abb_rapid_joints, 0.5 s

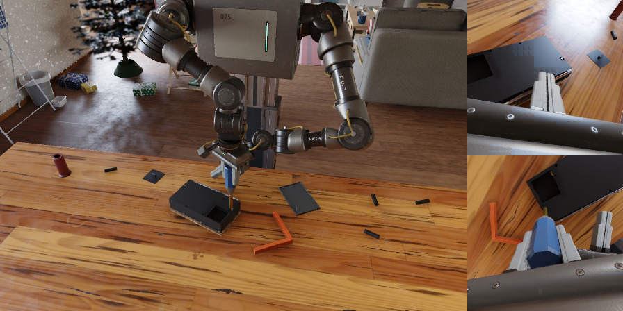R joints 99 -12 -122 81 -57 13 37, 491 49 199, 0 0 -100, -53 -85 0, 34. L joints 43 27 -108 113 23 -39 -136, 400 -38 113, 49 -71 -50, -82 -57 0, 1. Torso joints 831. Base. Camera 1225 274 892, -75 -22 -62, -27 96 -2
T_ROB_R: MoveAbsJ [98.8,-12.4,-121.8,81.5,-57.3,13.2,37.2], vmax, fine, tool0;
T_ROB_R: g_MoveTo 34.2;
T_ROB_L: MoveAbsJ [43.4,27.0,-107.5,112.6,22.9,-38.8,-135.9], vmax, fine, tool0;
T_ROB_L: g_MoveTo 0.6;
Set_torso [831.3];
Set_base [0.0,0.0,0.0];

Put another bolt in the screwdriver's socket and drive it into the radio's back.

T_ROB_R: MoveAbsJ [97.7,-12.1,-121.4,81.0,-57.9,12.4,36.5], vmax, fine, tool0;
T_ROB_R: g_MoveTo 0.0;
T_ROB_L: MoveAbsJ [43.4,27.0,-107.5,112.5,22.8,-38.6,-135.7], vmax, fine, tool0;
T_ROB_L: g_MoveTo 5.3;
